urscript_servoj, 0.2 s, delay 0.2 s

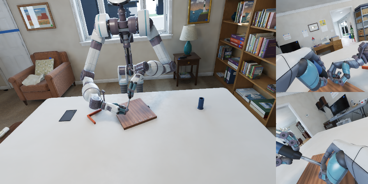R joints 29 25 -35 82 99 -54 -5, 586 22 73, -45 78 -44, 87 50 0, 0, tips 24 50 132, 28 66 136, 9 55 84. L joints 7 27 -27 130 1 -55 45, 543 61 181, 36 -32 -88, -92 3 -39, 21, tips 22 -36 153, 33 -80 155, 9 -76 154. Torso joints 562. Base. Camera 1546 199 760, -87 -7 -49, -4 100 -9
servoj([0.4976, 0.4418, -0.6047, 1.4335, 1.7253, -0.9473, -0.0923]) # right
rq_move(255) # right
set_thumb([0.024, 0.050, 0.132]) # right
set_index([0.028, 0.066, 0.136]) # right
set_middle([0.009, 0.055, 0.084]) # right
servoj([0.1249, 0.4797, -0.4681, 2.2604, 0.0206, -0.9623, 0.7771]) # left
rq_move(210) # left
set_thumb([0.022, -0.036, 0.153]) # left
set_index([0.033, -0.080, 0.155]) # left
set_middle([0.009, -0.076, 0.154]) # left
set_torso([0.562])
set_base([0.000, 0.000, 0.0000])

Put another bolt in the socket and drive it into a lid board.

servoj([0.4988, 0.4330, -0.6011, 1.4087, 1.7334, -0.9534, -0.1173]) # right
set_thumb([0.025, 0.052, 0.131]) # right
set_index([0.029, 0.061, 0.133]) # right
set_middle([0.009, 0.055, 0.083]) # right
servoj([0.1239, 0.4777, -0.4696, 2.2558, 0.0174, -0.9584, 0.7772]) # left
rq_move(242) # left
set_thumb([0.028, -0.069, 0.141]) # left
set_index([0.030, -0.057, 0.147]) # left
set_middle([0.009, -0.067, 0.151]) # left
set_base([0.000, 0.000, -0.0001])
